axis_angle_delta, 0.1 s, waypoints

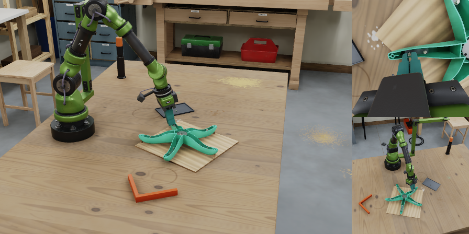R 376 100 48, 19 12 -97, 53 -85 0, 6. Camera 788 -1380 809, -23 87 -44, 97 25 -1

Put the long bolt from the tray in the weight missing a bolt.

position: -0.2 0.0 0.0; rotation: -0.87 0.46 -0.17 0.2; gripper: 0.0
